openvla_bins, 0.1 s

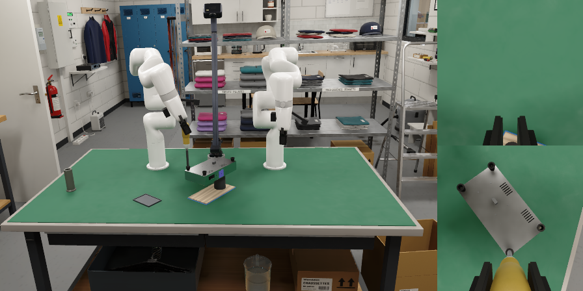R -145 -78 1678, 40 84 37, 23 29 -93, 35. L 290 -31 1719, 4 95 32, -25 32 -91, 14. Camera 797, -3 -95 -32

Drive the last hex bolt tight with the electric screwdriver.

128 128 128 128 128 128 0 128 128 128 128 128 128 41
